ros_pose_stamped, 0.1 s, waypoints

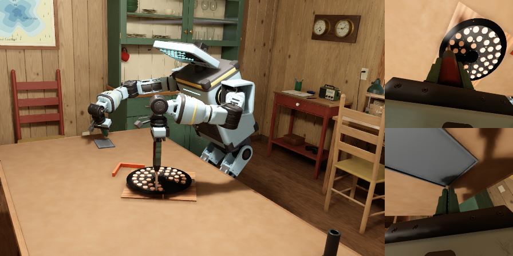R 531 -370 41, -38 -36 -85, 68 -73 0, 2. L 587 406 199, -1 -1 -100, -34 -94 1, 32. Base. Camera 1220 1587 719, -54 -79 -29, -84 54 6
right_pose: {position: {x: 0.5305, y: -0.3703, z: 0.0410}, orientation: {x: 0.895, y: 0.351, z: -0.255, w: 0.102}}
right_gripper: {position: 0.0016}
left_pose: {position: {x: 0.5875, y: 0.4063, z: 0.1986}, orientation: {x: 0.985, y: -0.172, z: -0.003, w: 0.004}}
left_gripper: {position: 0.0320}
base: {forward: 0.0000, left: 0.0000, turn_left: 0.000}

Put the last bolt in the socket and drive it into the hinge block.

right_pose: {position: {x: 0.5295, y: -0.3707, z: 0.0413}, orientation: {x: 0.895, y: 0.353, z: -0.253, w: 0.100}}
right_gripper: {position: 0.0000}
left_pose: {position: {x: 0.5876, y: 0.4057, z: 0.2019}, orientation: {x: 0.984, y: -0.179, z: 0.000, w: 0.001}}
left_gripper: {position: 0.0000}
base: {forward: 0.0006, left: 0.0005, turn_left: 0.000}
